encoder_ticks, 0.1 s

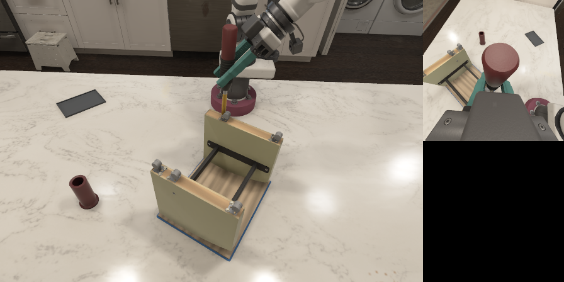R joints -19 -1 120 -69 89 91, 297 -68 299, 11 -66 -75, -99 -16 0, 29. Camera 796 -96 610, -69 2 -72, -1 100 4
1835,2042,3410,1262,3057,3079,29

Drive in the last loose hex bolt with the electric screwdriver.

1836,2043,3414,1267,3049,3084,0
